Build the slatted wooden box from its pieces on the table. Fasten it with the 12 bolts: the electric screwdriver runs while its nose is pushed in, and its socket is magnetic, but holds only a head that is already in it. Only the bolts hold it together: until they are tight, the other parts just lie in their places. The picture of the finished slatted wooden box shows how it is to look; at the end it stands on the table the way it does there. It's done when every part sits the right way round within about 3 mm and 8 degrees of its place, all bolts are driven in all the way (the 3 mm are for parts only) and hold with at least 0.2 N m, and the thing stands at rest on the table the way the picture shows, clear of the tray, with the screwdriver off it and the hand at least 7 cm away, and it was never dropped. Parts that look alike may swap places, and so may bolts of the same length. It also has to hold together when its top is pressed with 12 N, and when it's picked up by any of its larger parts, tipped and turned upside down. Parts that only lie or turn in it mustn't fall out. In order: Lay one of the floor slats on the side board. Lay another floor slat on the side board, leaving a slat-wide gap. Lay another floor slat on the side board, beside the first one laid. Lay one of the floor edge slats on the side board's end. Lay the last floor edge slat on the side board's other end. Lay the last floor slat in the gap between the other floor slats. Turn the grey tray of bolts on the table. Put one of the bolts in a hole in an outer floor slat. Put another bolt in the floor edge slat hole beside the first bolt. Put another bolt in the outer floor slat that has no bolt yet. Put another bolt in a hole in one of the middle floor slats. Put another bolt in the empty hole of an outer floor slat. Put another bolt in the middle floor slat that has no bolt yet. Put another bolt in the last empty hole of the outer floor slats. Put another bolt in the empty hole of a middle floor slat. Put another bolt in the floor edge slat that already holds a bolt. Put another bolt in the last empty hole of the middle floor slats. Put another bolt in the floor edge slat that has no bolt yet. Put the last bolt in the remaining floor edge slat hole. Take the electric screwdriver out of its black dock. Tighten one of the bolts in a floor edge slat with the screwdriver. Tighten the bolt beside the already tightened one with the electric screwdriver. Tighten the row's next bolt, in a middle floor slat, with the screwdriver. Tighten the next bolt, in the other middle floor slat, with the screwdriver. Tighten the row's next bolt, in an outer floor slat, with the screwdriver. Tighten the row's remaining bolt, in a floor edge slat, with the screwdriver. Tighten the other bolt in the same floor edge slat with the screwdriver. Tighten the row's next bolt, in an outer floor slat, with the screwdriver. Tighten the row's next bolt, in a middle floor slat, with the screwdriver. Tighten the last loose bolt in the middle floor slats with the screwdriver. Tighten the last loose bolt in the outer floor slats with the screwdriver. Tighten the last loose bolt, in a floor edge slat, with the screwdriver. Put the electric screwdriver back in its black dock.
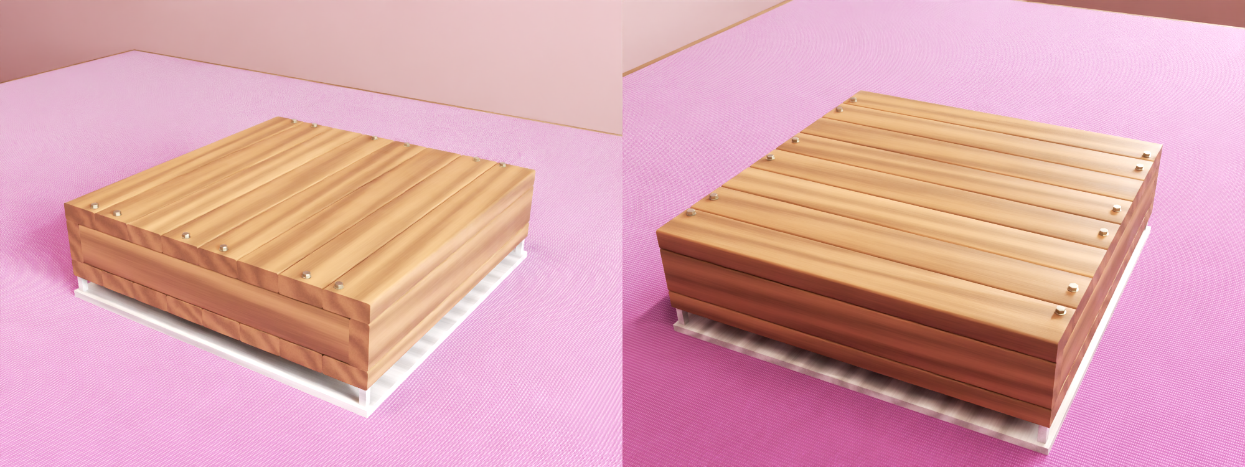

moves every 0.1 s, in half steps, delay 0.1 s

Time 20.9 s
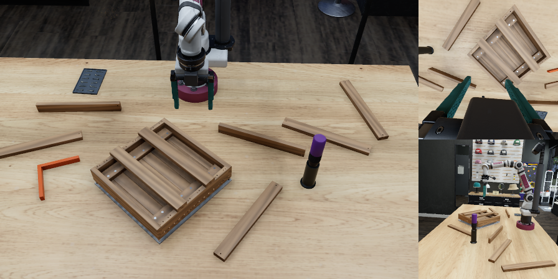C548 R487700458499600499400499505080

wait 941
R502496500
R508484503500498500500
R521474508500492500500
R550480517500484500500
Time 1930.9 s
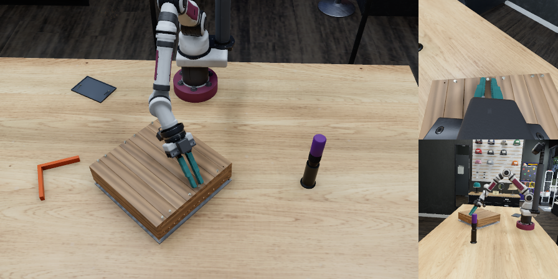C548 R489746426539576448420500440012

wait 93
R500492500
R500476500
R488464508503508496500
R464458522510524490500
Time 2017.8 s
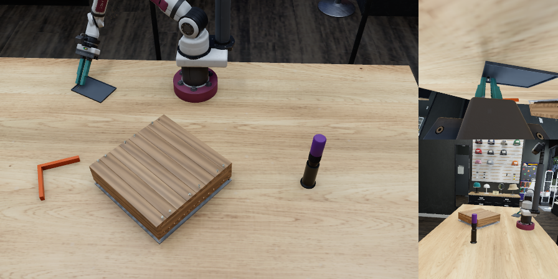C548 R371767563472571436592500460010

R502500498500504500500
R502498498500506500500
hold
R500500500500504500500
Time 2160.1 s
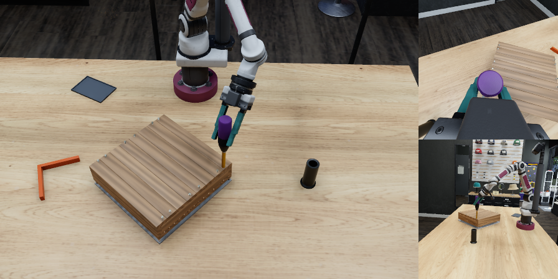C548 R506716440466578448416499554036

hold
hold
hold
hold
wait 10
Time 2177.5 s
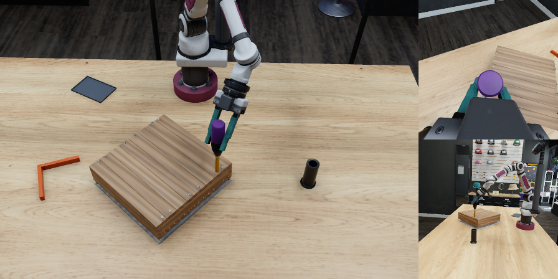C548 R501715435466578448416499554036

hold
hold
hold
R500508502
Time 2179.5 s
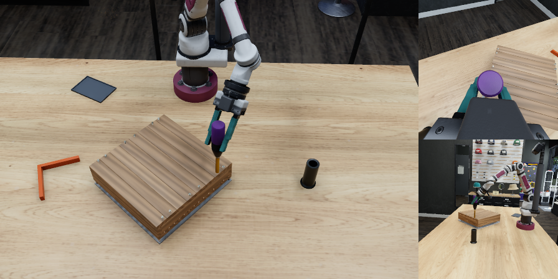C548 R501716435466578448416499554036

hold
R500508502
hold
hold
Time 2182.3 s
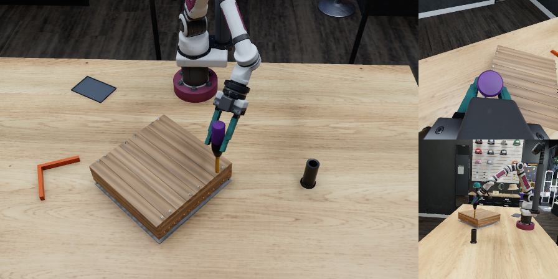C548 R501716435466578448416499554036

hold
hold
hold
hold
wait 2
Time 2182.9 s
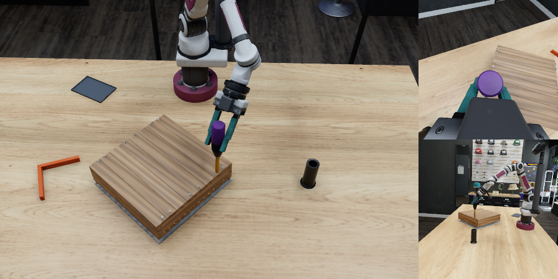C548 R501716435466578448416499554036

hold
hold
hold
hold
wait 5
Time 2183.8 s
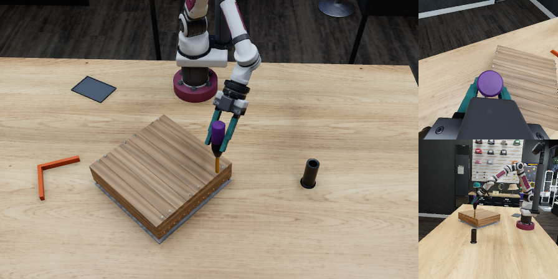C548 R501716435466578448416499554036

hold
hold
hold
hold
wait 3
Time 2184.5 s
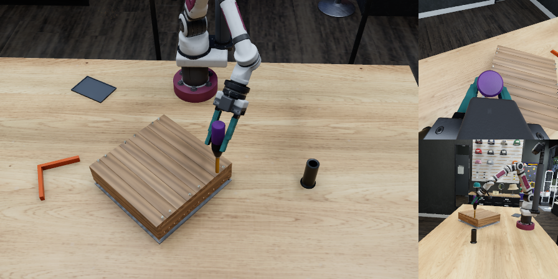C548 R501716435466578448416499554036

hold
hold
hold
hold
hold
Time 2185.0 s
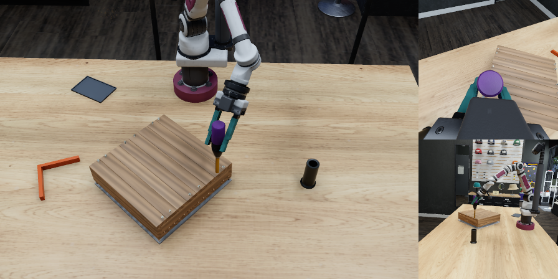C548 R501716435466578448416499554036

hold
hold
hold
hold
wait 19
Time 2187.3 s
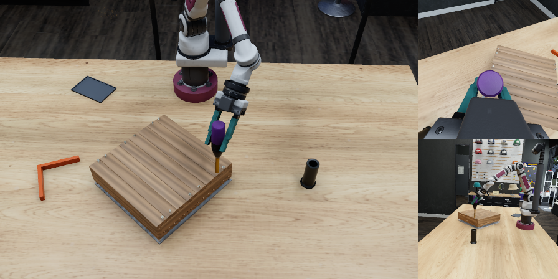C548 R501716435466578448416499554036

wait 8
R498506500
R498494500
R496480497
R478476478500502498500
R459472454
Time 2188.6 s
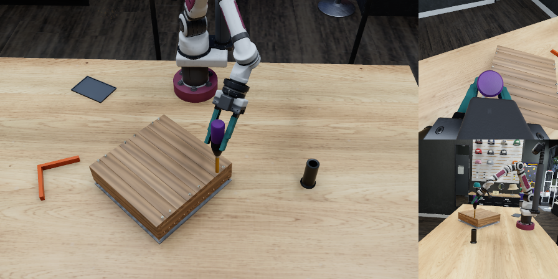C548 R501715435466579448416500554036

R451480447
R450488449
R460496461
R476502473
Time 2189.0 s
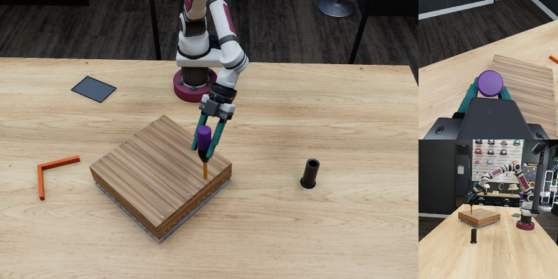C548 R491711425466579449416500555036

R488502488
hold
hold
hold
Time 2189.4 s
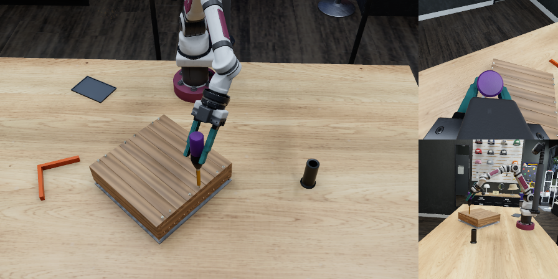C548 R488711421466579449416500555036

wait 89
R502502500
R502506500
hold
hold
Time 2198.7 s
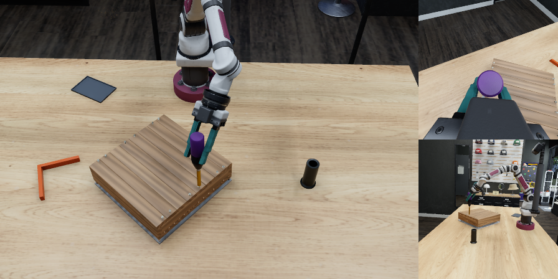C548 R488712421466579449416500555036

hold
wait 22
R500498502
R498498502
hold
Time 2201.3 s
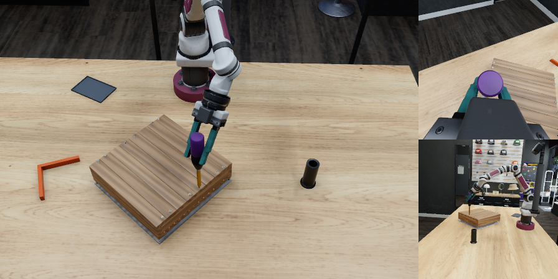C548 R488712422466579448416500555036

hold
hold
hold
hold
hold
hold
hold
hold
hold
hold
hold
hold
hold
hold
hold
hold
hold
hold
hold
hold
hold
hold
hold
hold
R502498500
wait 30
R502500502
R502502502
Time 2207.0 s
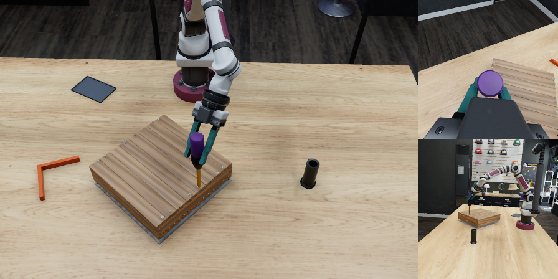C548 R488712422466579449416500555036

R500502500
R500502500
R500502500
hold
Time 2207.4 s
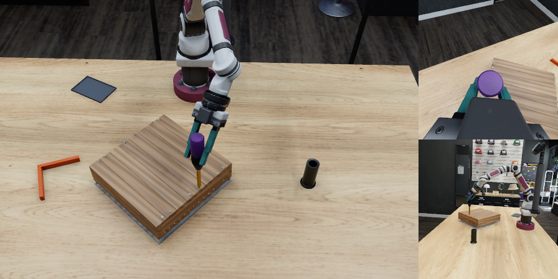C548 R488713422466579448416500555036

R502504500
R502506500
hold
R500508502
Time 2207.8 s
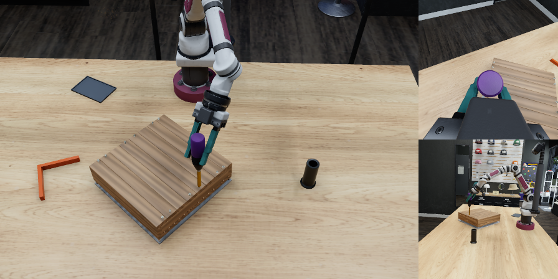C548 R488713422466579448416500555036

hold
R500508500
R500510500
hold
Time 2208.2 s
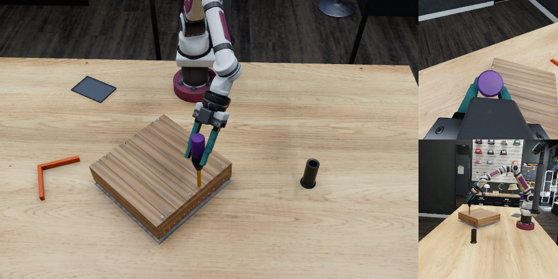C548 R488714422466578448416500555036

hold
R500508502
hold
R500510502
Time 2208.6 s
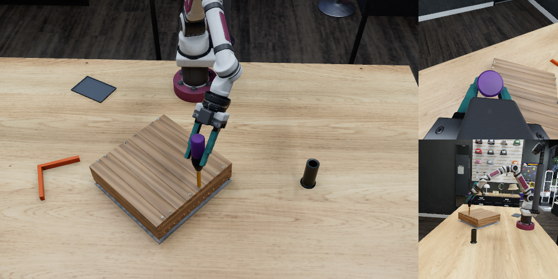C548 R488714421465578448416500555036

hold
hold
R498510500
hold
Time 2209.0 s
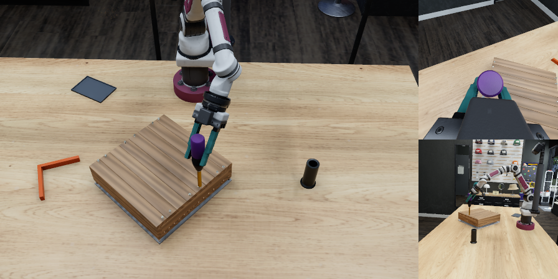C548 R488714421466578448416501555036

R504512503
hold
R500510498498500498500
hold
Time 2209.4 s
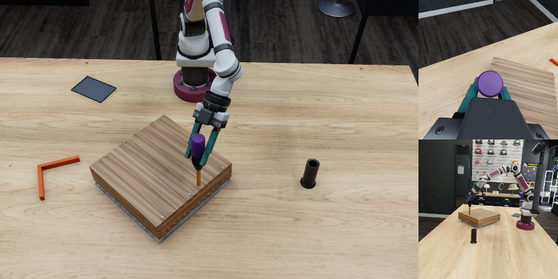C548 R488714422466579449416499555036

R498510500
hold
R502512500
hold
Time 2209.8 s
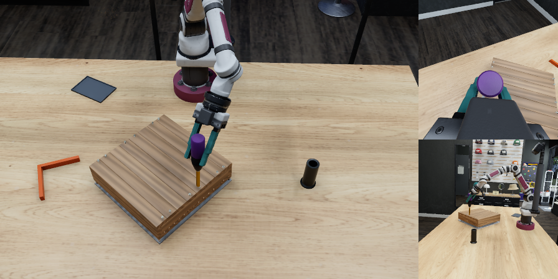C548 R488714422465579449416497555036

hold
R497512504
R499514504
hold
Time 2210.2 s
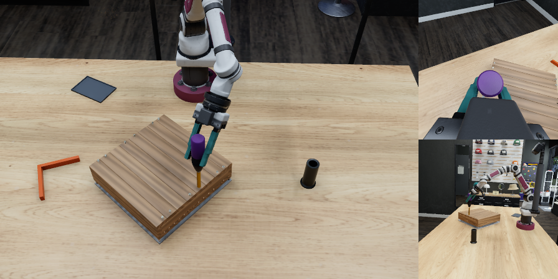C548 R488714421465577447416499554036

hold
R500514498
hold
hold
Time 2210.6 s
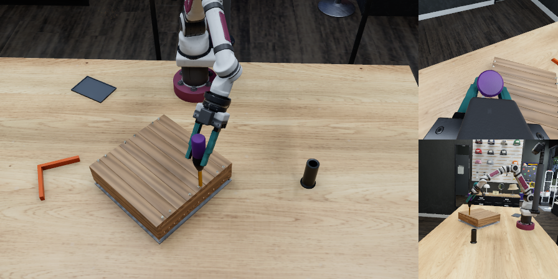C548 R489714421467578448416501554036

R497516504
R502516502
R500498500500500500500
R499498496496500497500
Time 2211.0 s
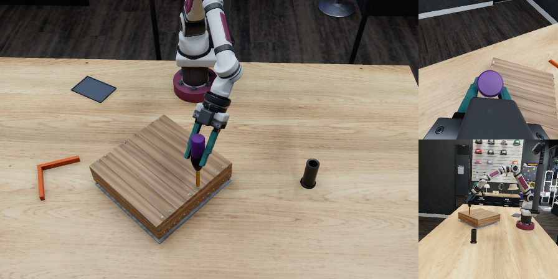C548 R488714422465579449416498554035

hold
hold
hold
hold
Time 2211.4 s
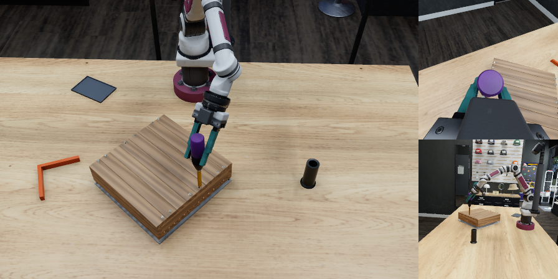C548 R488714421466578448416500554036

hold
hold
hold
hold
hold
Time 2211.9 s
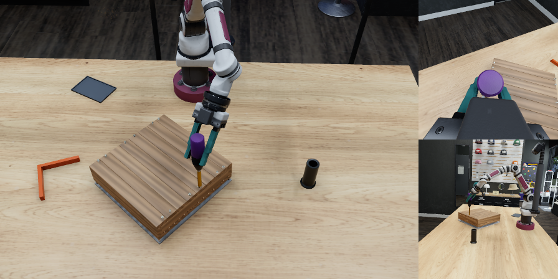C548 R488714421466578448416500554036

hold
hold
hold
hold
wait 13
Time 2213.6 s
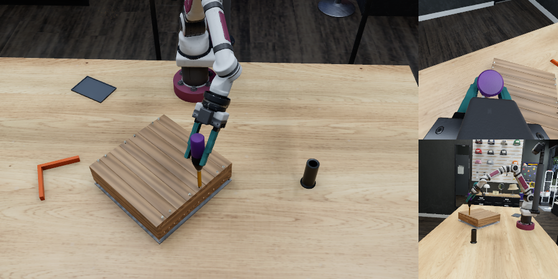C548 R488714421466578448416500554036

hold
hold
hold
hold
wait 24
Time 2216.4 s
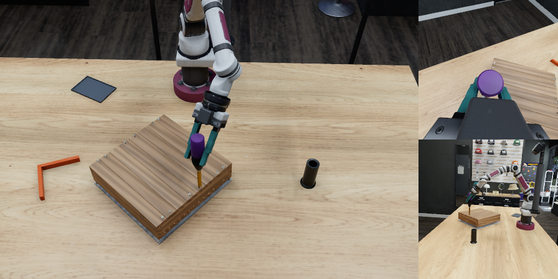C548 R488714421466578448416500554036

hold
hold
hold
hold
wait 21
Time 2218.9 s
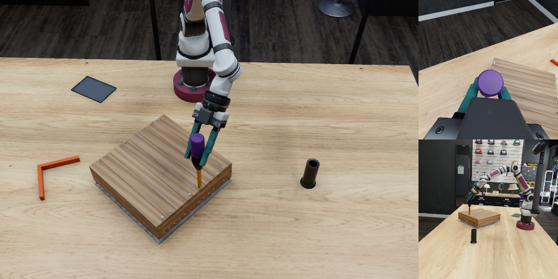C548 R488714421466578448416500554036

hold
hold
hold
hold
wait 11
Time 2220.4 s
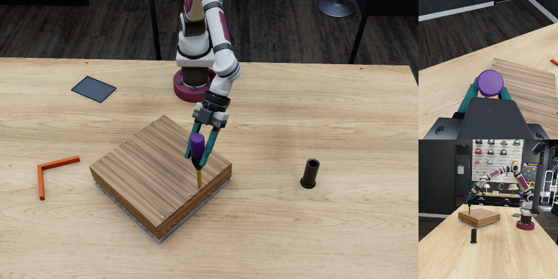C548 R488714421466578448416500554036

hold
hold
hold
hold
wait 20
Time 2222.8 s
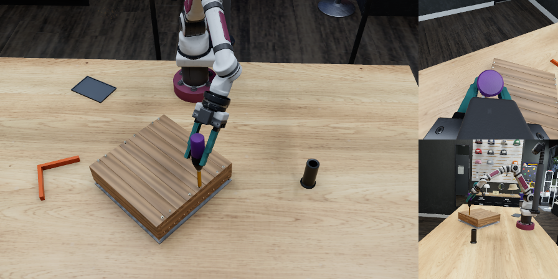C548 R488714421466578448416500554036

hold
hold
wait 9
R500504502
R500500502502500498500
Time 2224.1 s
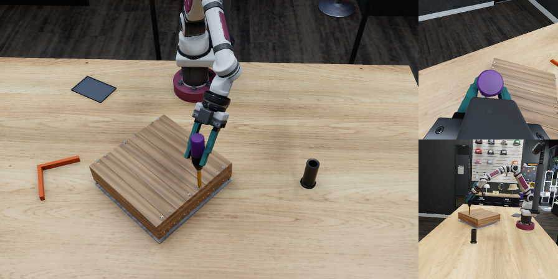C548 R488714421466578448416500554036

R500496502
R500492500
R500488500
R500486500
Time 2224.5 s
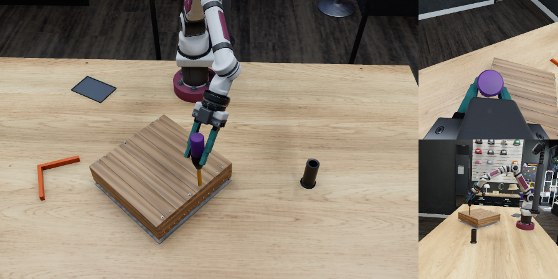C548 R488713422466579449416500554036

R500488500
hold
hold
hold
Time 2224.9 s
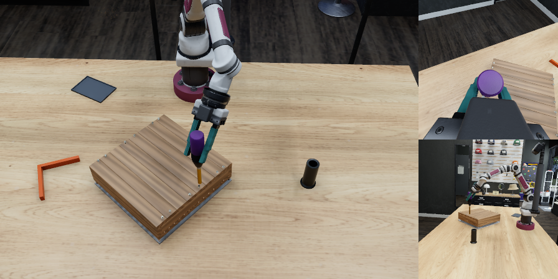C548 R488711422466579449416500554036

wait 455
R498498500
R497502495
R497506495
R498508498
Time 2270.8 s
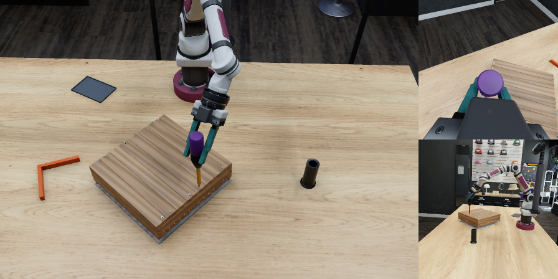C548 R487712421466579449416500554036

R500506500
hold
hold
hold
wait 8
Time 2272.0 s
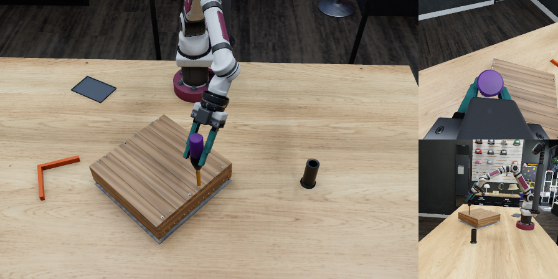C548 R487713421466579449416500554036

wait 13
R500500500
hold
R500502502
R500502502
R502502500
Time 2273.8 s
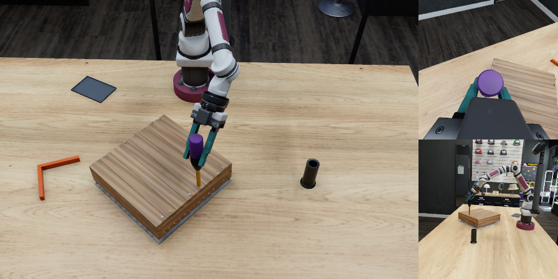C548 R487713421467579448416500554036

hold
R500502500
hold
hold
